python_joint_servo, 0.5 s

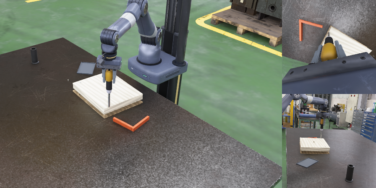R joints -26 50 42 0 88 -16, 599 260 214, 0 0 -100, 66 -75 0, 36. Torso joints 430. Base. Camera 1511 1389 1062, -60 -60 -54, -73 68 5
arm.servo_j([-0.447, 0.878, 0.730, 0.004, 1.527, -0.278])
arm.gripper.move(0.036)
torso.move(0.430)
base.move(0.000, 0.000, 0.000)

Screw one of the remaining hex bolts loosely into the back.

arm.servo_j([-0.447, 0.880, 0.744, 0.005, 1.510, -0.278])
arm.gripper.move(0.000)
